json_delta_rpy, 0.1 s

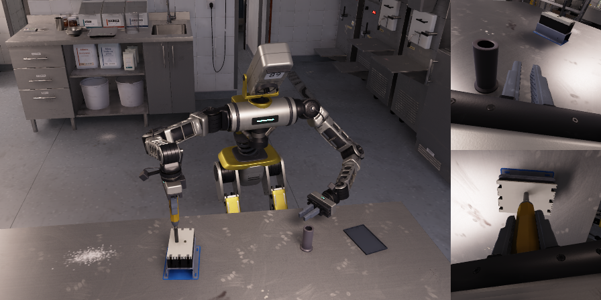R 484 -454 1005, 1 0 -100, -100 -4 -1, 28. L 457 45 849, 36 -92 -14, -93 -36 0, 15. Base. Camera 1625 -582 1864, -84 23 -49, 26 97 0

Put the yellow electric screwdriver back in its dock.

{"right": {"grip": 0.00}}
